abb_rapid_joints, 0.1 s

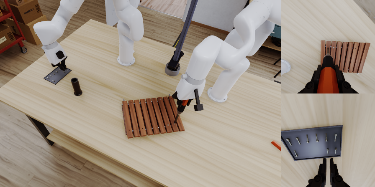R joints -21 15 -25 129 19 48 38, 370 -616 60, -1 21 -98, -99 13 4, 8. L joints 22 -13 4 127 1 66 -116, 421 148 250, -1 1 -100, 62 -78 -1, 31. Camera 958 134 887, -59 -21 -78, -42 90 8
T_ROB_R: MoveAbsJ [-20.8,14.7,-25.4,129.3,19.2,48.4,37.5], vmax, fine, tool0;
T_ROB_R: g_MoveTo 8.0;
T_ROB_L: MoveAbsJ [22.3,-13.0,4.2,126.9,1.0,66.5,-115.6], vmax, fine, tool0;
T_ROB_L: g_MoveTo 30.6;

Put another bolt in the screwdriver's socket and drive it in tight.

T_ROB_R: g_MoveTo 9.0;
T_ROB_L: MoveAbsJ [22.3,-13.0,4.2,127.0,0.9,66.3,-115.5], vmax, fine, tool0;
T_ROB_L: g_MoveTo 0.0;
